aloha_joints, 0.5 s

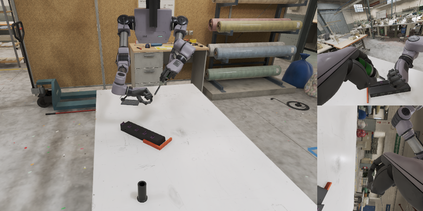R joints 44 -1 46 74 -86 -148, 642 -26 222, 55 66 -51, -65 72 23, 0, tips 15 42 108, 21 49 109, 5 44 70, -11 41 62, -27 38 56. L joints 43 -11 85 28 -91 -6, 648 50 384, -8 -44 -89, -88 46 -15, 29, tips 14 -24 124, 22 -68 125, 5 -68 126, -12 -43 56, -28 -40 51. Torso joints 563. Base. Camera 1882 -49 831, -89 5 -45, 5 100 2
[0.756, -0.188, 1.477, 0.495, -1.580, -0.101, 0.30, 0.014, -0.024, 0.124, 0.022, -0.068, 0.125, 0.005, -0.068, 0.126, -0.012, -0.043, 0.056, -0.028, -0.040, 0.051, 0.770, -0.020, 0.802, 1.290, -1.503, -2.589, 0.00, 0.015, 0.042, 0.108, 0.021, 0.049, 0.109, 0.005, 0.044, 0.070, -0.011, 0.041, 0.062, -0.027, 0.038, 0.056, 0.563, 0.000, 0.000, 0.000]

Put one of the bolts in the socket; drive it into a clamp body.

[0.759, -0.187, 1.477, 0.496, -1.581, -0.100, 0.14, 0.019, -0.057, 0.112, 0.022, -0.051, 0.120, 0.004, -0.051, 0.119, -0.012, -0.043, 0.056, -0.028, -0.040, 0.051, 0.771, -0.020, 0.799, 1.290, -1.503, -2.590, 0.00, 0.016, 0.043, 0.108, 0.021, 0.048, 0.108, 0.005, 0.044, 0.069, -0.012, 0.041, 0.062, -0.027, 0.038, 0.056, 0.563, 0.000, 0.000, 0.000]
